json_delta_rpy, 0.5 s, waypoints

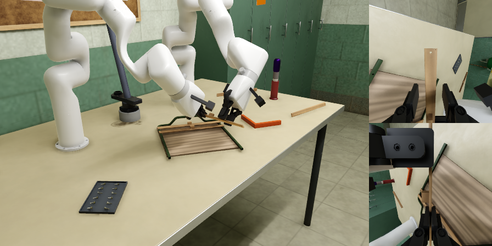R 454 -12 140, 0 71 -71, 0 -71 -71, 3. L 552 17 140, 0 -70 -71, 0 -71 70, 44. Camera 1127 -812 512, -64 68 -37, 73 68 -2

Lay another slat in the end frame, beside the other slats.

{"right": {"position": {"x": 0.0, "y": 0.0, "z": 0.1}, "grip": 0.00}, "left": {"position": {"x": 1.2, "y": -1.5, "z": -1.0}, "rotation": {"roll": 0.0, "pitch": -0.2, "yaw": 0.1}, "grip": 0.04}}
